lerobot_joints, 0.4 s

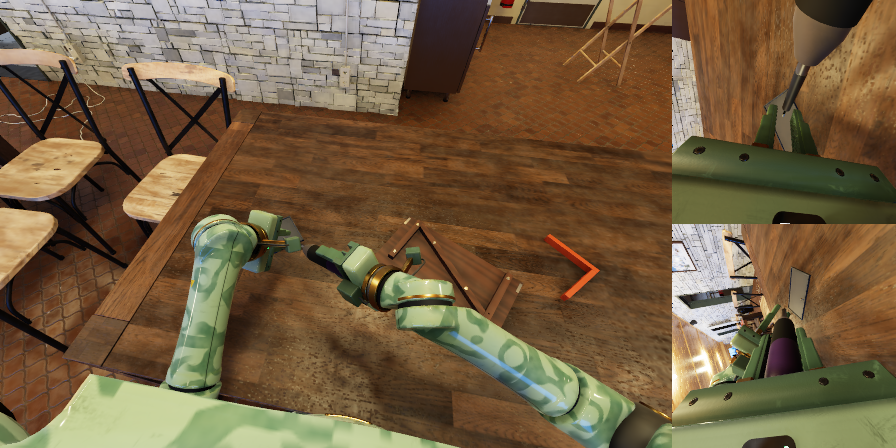R joints 28 24 -63 120 26 -55 -61, 389 69 939, 51 72 -47, -16 -46 -88, 33. L joints 1 -4 -1 121 34 -94 107, 461 188 875, 61 -17 -77, -76 13 -63, 20. Torso joints 367. Base. Camera 130 12 1395, 60 10 -79, 16 -99 0
{"right_j1.pos": 27.6, "right_j2.pos": 23.9, "right_j3.pos": -63.0, "right_j4.pos": 120.3, "right_j5.pos": 26.1, "right_j6.pos": -55.3, "right_j7.pos": -61.2, "right_grip.pos": 30, "left_j1.pos": 1.5, "left_j2.pos": -3.6, "left_j3.pos": -1.1, "left_j4.pos": 120.5, "left_j5.pos": 34.2, "left_j6.pos": -93.5, "left_j7.pos": 107.5, "left_grip.pos": 18, "t1.pos": 366.7, "forward.pos": 0.0, "left.pos": 0.0, "turn_left.pos": 0.0}

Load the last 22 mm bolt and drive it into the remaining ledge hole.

{"right_j1.pos": 29.6, "right_j2.pos": 29.0, "right_j3.pos": -61.5, "right_j4.pos": 126.5, "right_j5.pos": 34.6, "right_j6.pos": -63.0, "right_j7.pos": -57.7, "right_grip.pos": 21, "left_j1.pos": 0.9, "left_j2.pos": -2.2, "left_j3.pos": -1.1, "left_j4.pos": 123.7, "left_j5.pos": 37.1, "left_j6.pos": -97.7, "left_j7.pos": 106.0, "left_grip.pos": 12, "t1.pos": 366.8, "forward.pos": 0.0, "left.pos": 0.1, "turn_left.pos": 0.0}
